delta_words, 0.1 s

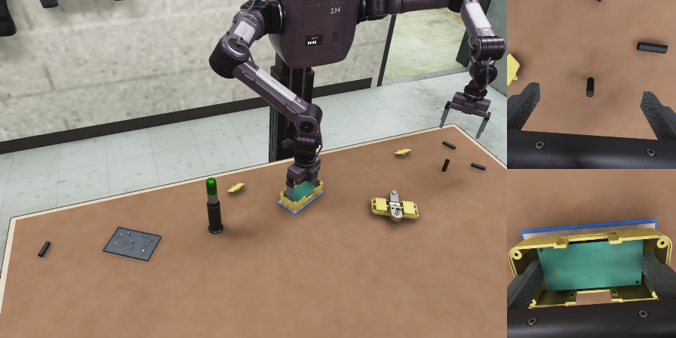R 152 942 988, -1 100 0, 72 0 69, 105. L 716 831 1176, -8 99 -11, 84 1 -54, 110. Base. Camera 1736, -1 65 76, 100 1 0

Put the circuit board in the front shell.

R down 2 near 1 close 10 L right 0
